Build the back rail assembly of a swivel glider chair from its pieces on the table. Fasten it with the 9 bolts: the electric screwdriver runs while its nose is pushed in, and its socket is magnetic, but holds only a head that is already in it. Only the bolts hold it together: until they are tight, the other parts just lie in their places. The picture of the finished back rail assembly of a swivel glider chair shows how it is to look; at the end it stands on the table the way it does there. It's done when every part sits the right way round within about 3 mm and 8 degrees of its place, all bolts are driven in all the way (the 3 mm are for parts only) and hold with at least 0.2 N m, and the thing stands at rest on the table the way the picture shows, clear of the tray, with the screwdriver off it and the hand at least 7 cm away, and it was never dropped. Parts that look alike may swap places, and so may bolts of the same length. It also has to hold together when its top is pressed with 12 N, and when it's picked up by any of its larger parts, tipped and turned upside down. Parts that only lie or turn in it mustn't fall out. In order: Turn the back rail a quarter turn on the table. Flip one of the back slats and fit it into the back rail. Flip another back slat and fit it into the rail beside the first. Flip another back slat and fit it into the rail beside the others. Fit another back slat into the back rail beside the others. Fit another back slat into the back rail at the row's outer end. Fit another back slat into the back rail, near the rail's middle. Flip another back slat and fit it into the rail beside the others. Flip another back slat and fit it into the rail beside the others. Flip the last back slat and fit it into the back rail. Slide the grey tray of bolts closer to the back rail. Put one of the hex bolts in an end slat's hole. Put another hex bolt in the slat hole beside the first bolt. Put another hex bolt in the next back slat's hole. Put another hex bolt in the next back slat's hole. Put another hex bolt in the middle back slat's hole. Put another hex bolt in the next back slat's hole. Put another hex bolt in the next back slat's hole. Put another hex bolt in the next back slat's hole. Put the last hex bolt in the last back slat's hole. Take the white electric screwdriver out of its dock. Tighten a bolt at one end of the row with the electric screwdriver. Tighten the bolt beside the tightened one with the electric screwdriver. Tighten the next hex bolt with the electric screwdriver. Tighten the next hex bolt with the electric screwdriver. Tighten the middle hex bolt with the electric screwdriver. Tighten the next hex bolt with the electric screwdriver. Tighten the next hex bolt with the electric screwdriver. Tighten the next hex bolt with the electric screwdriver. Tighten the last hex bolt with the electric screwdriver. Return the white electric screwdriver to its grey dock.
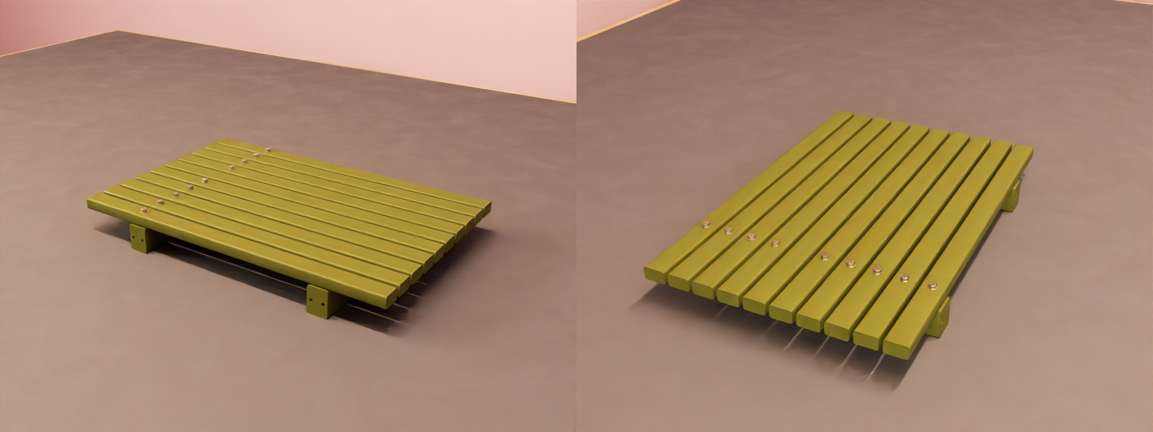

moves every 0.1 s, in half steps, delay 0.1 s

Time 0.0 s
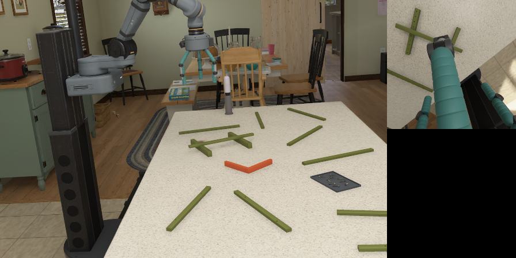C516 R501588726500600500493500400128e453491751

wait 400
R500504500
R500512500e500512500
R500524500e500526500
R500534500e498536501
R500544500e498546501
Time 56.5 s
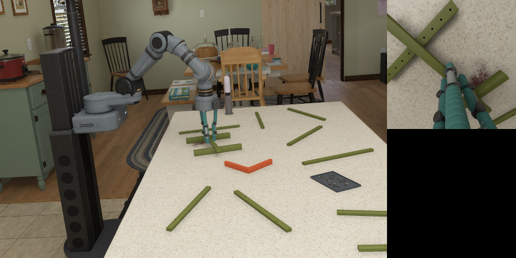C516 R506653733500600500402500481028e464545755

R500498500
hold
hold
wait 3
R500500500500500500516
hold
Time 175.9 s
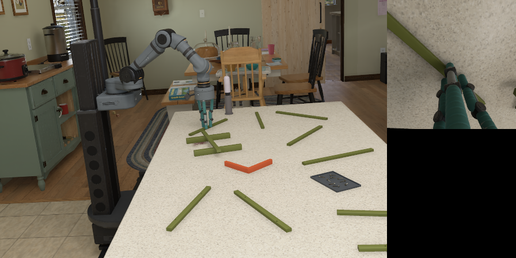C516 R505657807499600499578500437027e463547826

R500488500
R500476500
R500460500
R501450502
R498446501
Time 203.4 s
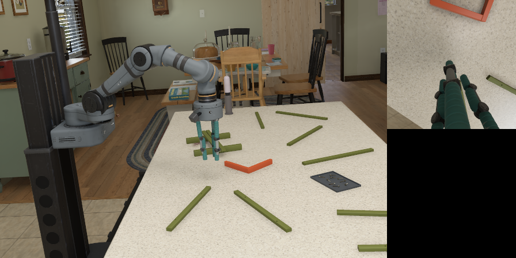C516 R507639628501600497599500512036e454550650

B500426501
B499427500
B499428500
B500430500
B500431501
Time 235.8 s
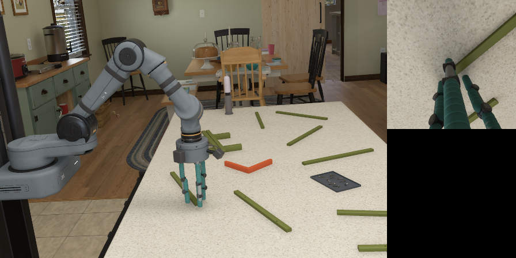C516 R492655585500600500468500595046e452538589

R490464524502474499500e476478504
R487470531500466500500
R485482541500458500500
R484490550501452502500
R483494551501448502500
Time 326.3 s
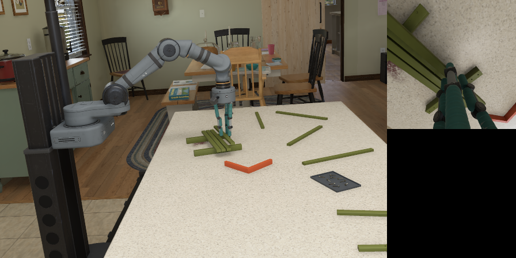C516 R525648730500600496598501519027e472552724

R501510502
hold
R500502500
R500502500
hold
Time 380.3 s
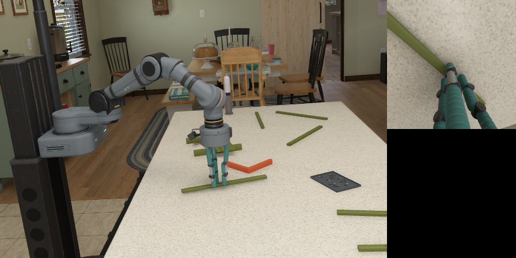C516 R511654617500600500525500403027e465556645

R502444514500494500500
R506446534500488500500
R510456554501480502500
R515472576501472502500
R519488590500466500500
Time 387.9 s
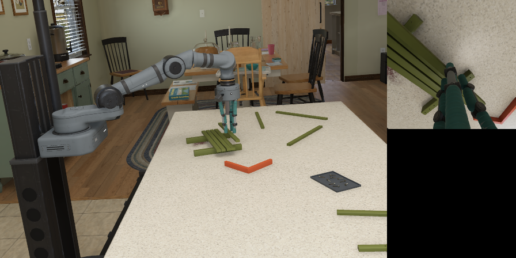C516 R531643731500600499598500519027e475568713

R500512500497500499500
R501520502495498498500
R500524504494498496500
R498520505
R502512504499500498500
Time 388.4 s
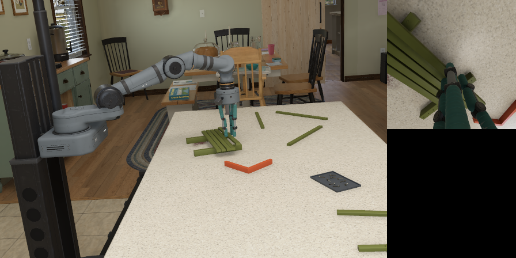C516 R531649731502600495598499520027e474568715

R503506501499500498500
R500504500
R500502500
R500504500
hold
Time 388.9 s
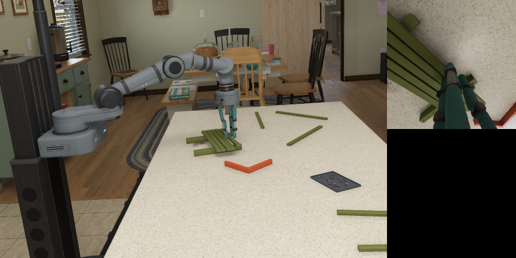C516 R531650732502600496598499520027e474568715

hold
hold
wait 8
R500502500498500501514
R500502500498500501508
hold
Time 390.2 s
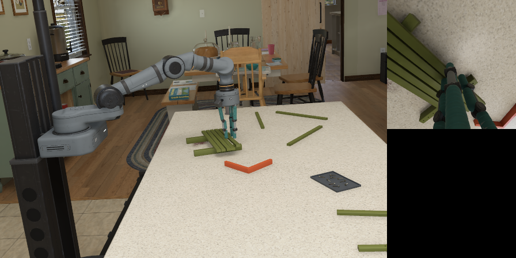C516 R531650732502600496598499520033e474569715

hold
hold
hold
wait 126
R500498500500500500505
R501490502
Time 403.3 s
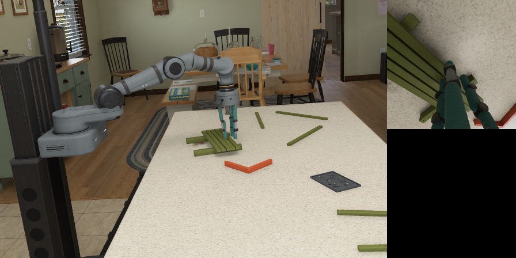C516 R531650731502600495598499520036e474568715

R501478502
R504466498499504498500
R506460493498510496496
R512464486499520492500
R517472480500528489500
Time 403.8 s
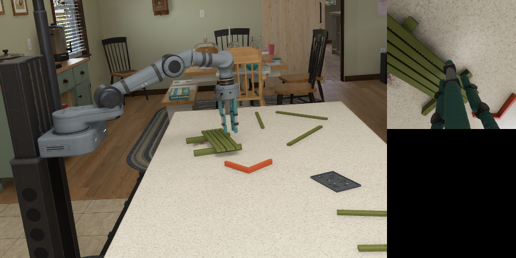C516 R532641730505600494599496512037e473565715

R525482472501536487500
R529494466501544482500
R531500465505546481500e486466488
R531498465507546480500
R531498465507546480500
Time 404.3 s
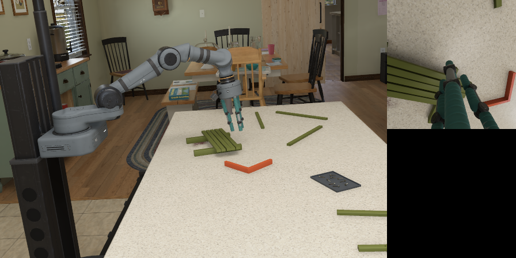C516 R540639721518598493594480472037e470557711

R531498465507544480500
R528498469507540482500
R522500475507534486500
R517500484506524489500
R511500489503514492500
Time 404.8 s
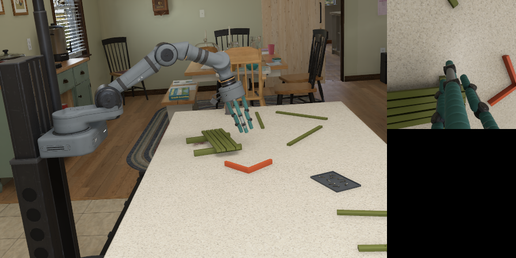C516 R547639714530595491575471441037e469553708

R504500494
R501500497499502498500
hold
R500500500500500500500
hold
B500497500
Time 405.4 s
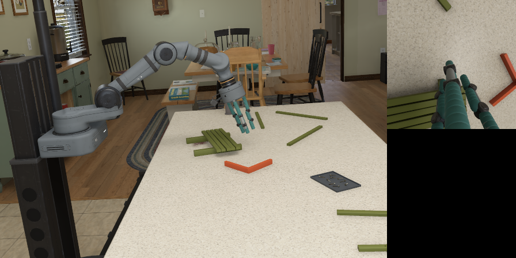C516 R547639713532594490573469439037e469553708

B500490500
B500480500
B500470500
B500461500
B500454500
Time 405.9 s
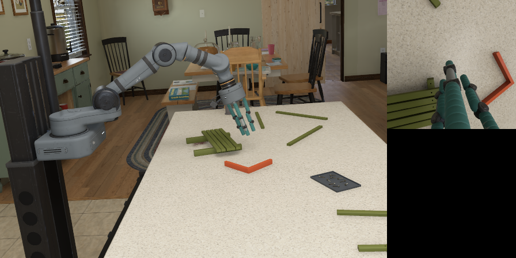C516 R546639701532594490573469439036e468553696

B500447500
B500441501
B500437501
B500434500
B500433500
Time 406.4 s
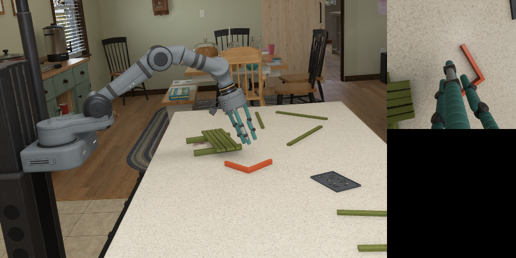C516 R544639668532594490573469439036e465553663

B500432500
B499433501
B499435501
B500439500
B500444500
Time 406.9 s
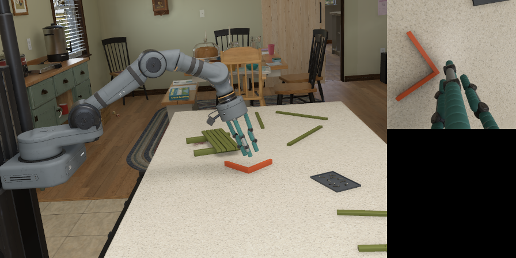C516 R541639633532594491573469439037e462553628

B500450500
B500457500
B500465500
B500473500
B500483500
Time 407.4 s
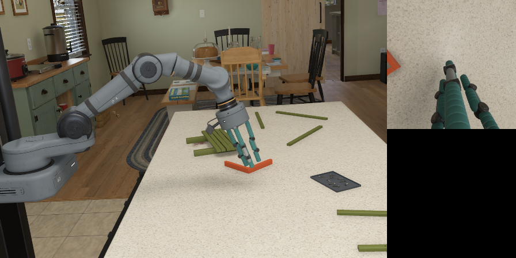C516 R540639610532594491573470439037e461553605

B500492500
hold
hold
hold
hold
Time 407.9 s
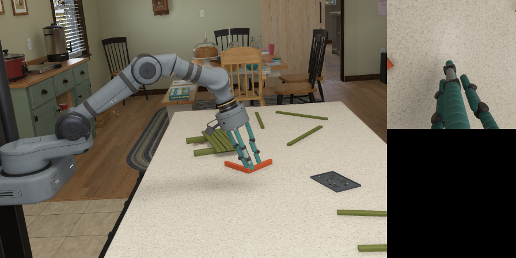C516 R540639609532594491573469439036e461553604

hold
hold
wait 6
R503500497501506497500
R509498490504512494500
R514496483507520491500
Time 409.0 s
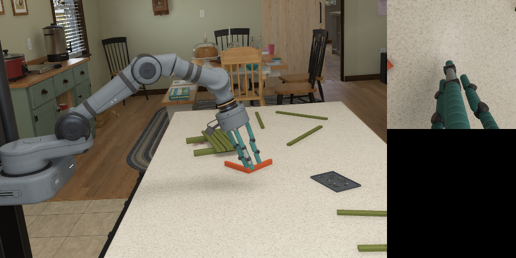C516 R540639608533594490571469437037e461552603

R520496476510530487500
R526494469514538481500
R531492465517542478500
R532494463518544477500
R532496463519542479500
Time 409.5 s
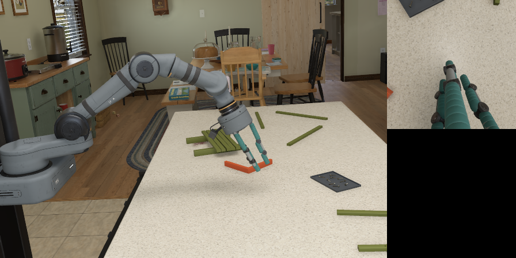C516 R547638600544589489541469414037e460551601

R532496463521542478500
R533492464522542475500
R531492465525540476500
R531492465525540476500
R532492463527540476500
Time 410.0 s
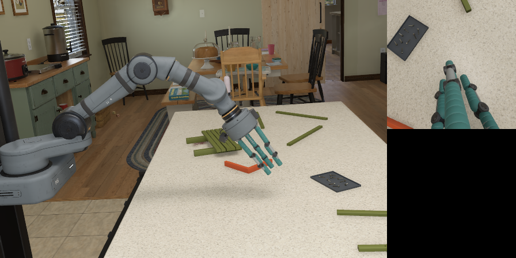C516 R555636590557581488499486401037e459553598

R533492464528538475500
R532494463529536477500
R533496464529534477500
R532504463531534476500
R533508464531534476500
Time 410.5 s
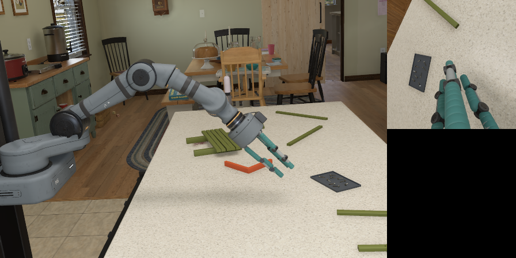C516 R564635581570570486465517408036e460559595

R533510464533532475500
R531514465535532474500
R530516463535530474500
R531516465535528474500
R532516463537528474500
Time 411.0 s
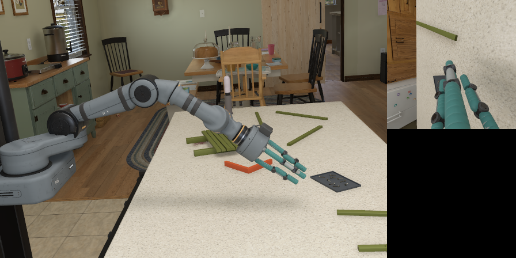C516 R573639571580558485448554433037e462572591

R532516463538526473500
R531516465538524473500
R528516464539522475500
R529516466541520474500
R529516466541518474500
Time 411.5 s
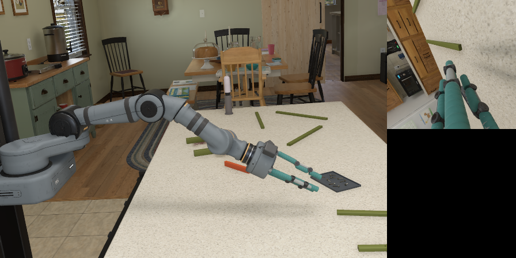C516 R581643561589543483454584472037e467581583

R528516469538516477500
R523512473531512480500
R516508482522508486500
R511506489514504492500
R505504496507502495500
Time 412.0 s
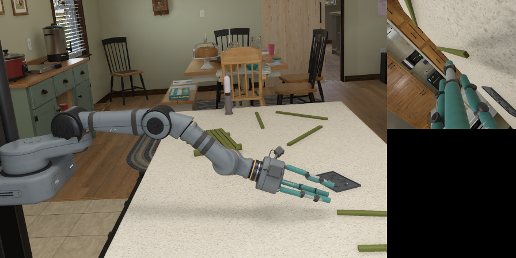C516 R587646554593532483468595503036e470591577

hold
hold
R500500500
hold
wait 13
R506504499
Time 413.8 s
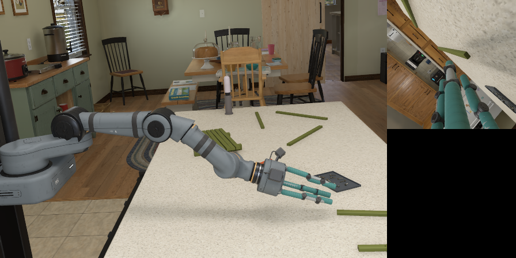C516 R588646553594531483469595505037e470592577

R512510497
R520522496
R526530495
R527534497
R521532498
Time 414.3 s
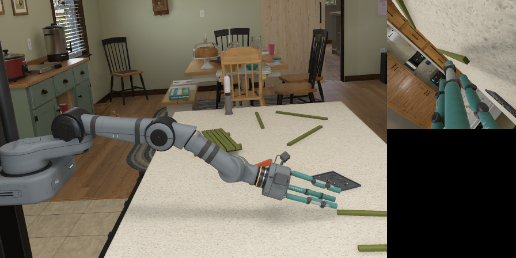C516 R593652552593531483469595505037e472604574

R513522499
R505514502
hold
hold
R500500500
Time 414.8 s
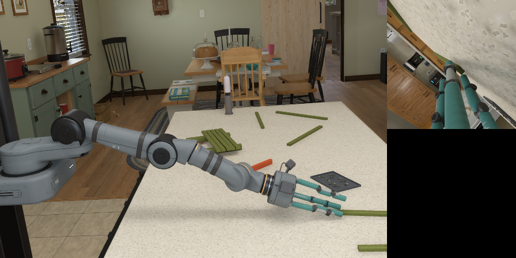C516 R595656552593531483469595505037e472611573

hold
hold
R500502500
R500504500
R500508500
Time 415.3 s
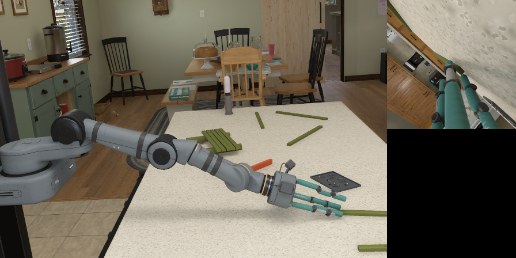C516 R595657552594531483469595505037e472612572

R499508498
R500500500
R500500500
hold
hold
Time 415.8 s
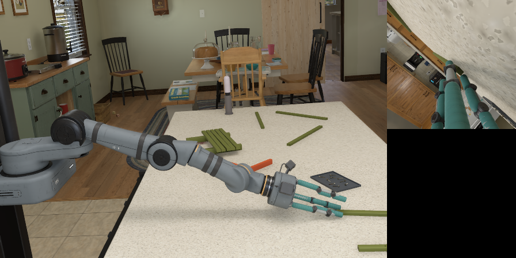C516 R595657552594531483469595505036e471612572

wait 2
R499500498500500500495
R499502498
R499504498500500500490
R500504500
R498504501500500500474
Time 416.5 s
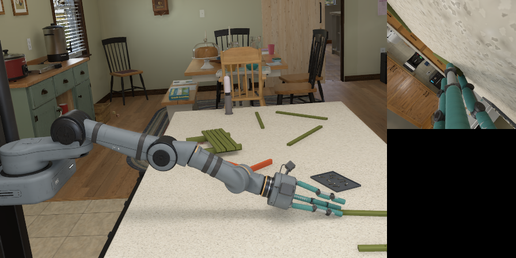C516 R595657552594531483469595505026e471613572

R499504503
R500504500
R500504500
hold
hold
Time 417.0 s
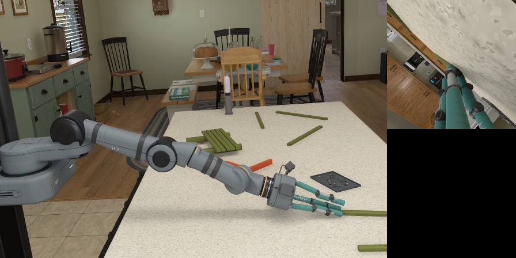C516 R595658552594531483470595505021e471613572

hold
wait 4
R494502501501500502500
R487502501501500506500
R474500500502500510500e493460520
R464500498504502516500
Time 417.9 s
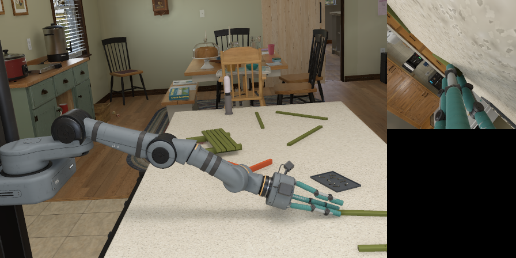C516 R592658553593534484466594505021e471608574

R454498498504502520500
R447496499503502523500
R441496499504500524500
R436496503505500528500
R432496503506500530500
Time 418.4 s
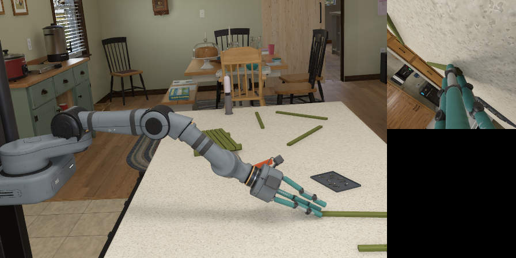C516 R577657553584553485448585509021e469584576

R426498501505500533500
R424498500506500534500
R424498500506500534500
R428500500507500532500
R437500501505500526500
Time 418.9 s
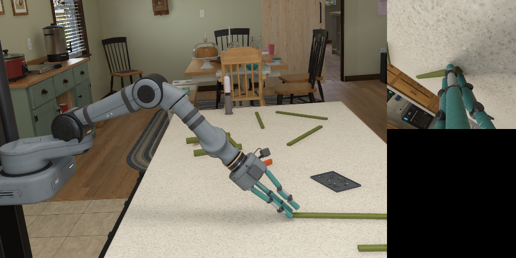C516 R557656553565575488426566513021e466561571

R455500502504500520500
R473500503504498514500
R487502501
hold
hold
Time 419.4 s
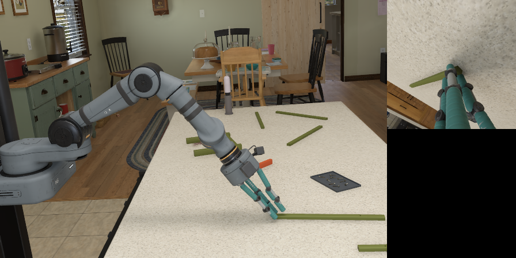C516 R550657553557582490420558514021e465556566

R501498502
hold
R500500500500500500515
R500500500500500500509
hold
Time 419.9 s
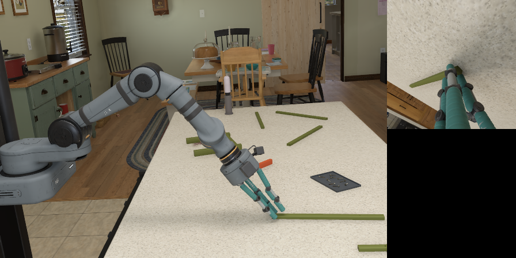C516 R550657553557582490420558514028e465556566

hold
hold
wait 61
R500500500500500500503
R502502499500500500503
R506504499500500500497
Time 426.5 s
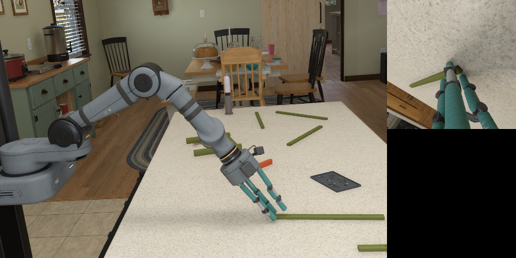C516 R550657553557582490420558514033e465556566

R506504499
R506500499
hold
hold
hold
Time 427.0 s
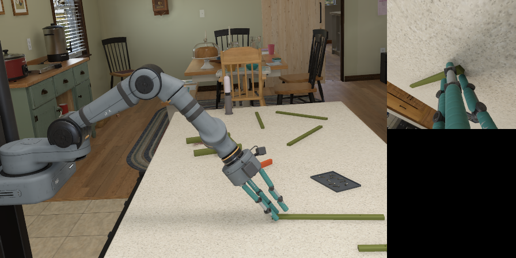C516 R551657553557582490420558514030e466557566

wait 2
R500502500
R500506500
R500508500
R500500500
hold
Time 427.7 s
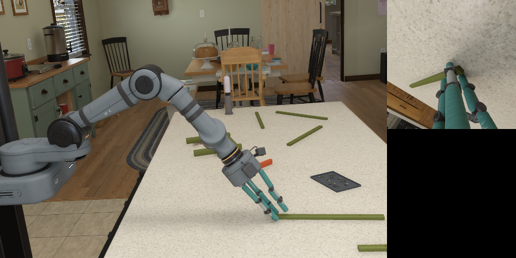C516 R551657553557582490420558514029e466557566

hold
hold
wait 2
R500500500500500500495
R500502500
R500504500500500500472
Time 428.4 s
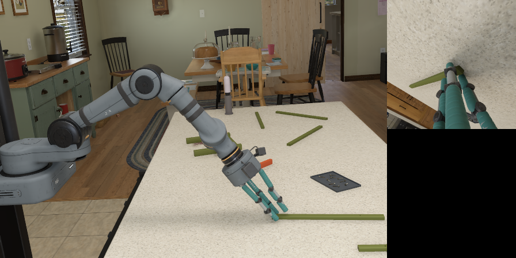C516 R551657553557582490420558514025e466557566

hold
R498502501
hold
hold
hold
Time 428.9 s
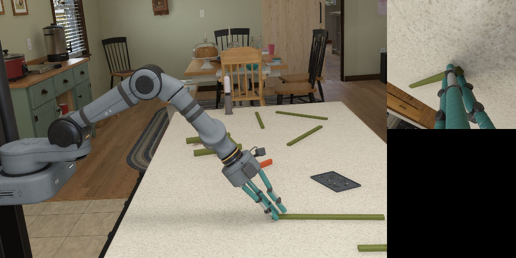C516 R551658553557582490420558514021e466557566

hold
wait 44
R500490500
R500476500499500498500
R502450499499500494500
R502430499499500492500
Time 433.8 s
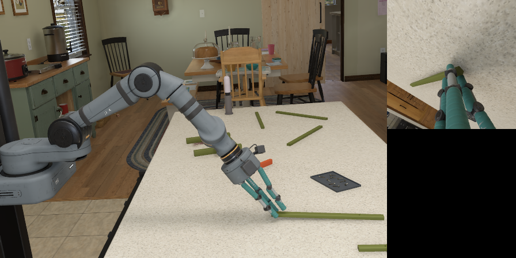C516 R551652553558581490421559514021e464553566

R499412498499500494500
R498400496499500492500
R496398500499498492500
R495404504499496492500
R490418507499490494500
